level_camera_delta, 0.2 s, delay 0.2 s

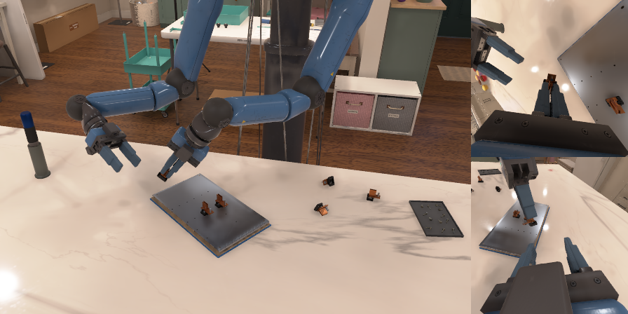R -297 609 971, 66 48 -57, -51 -27 -82, 58. L -181 617 947, -62 79 5, 77 62 -15, 8. Camera 747, 0 52 85, 100 0 0

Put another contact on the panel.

R500500499500500500500 L549519524515450462498
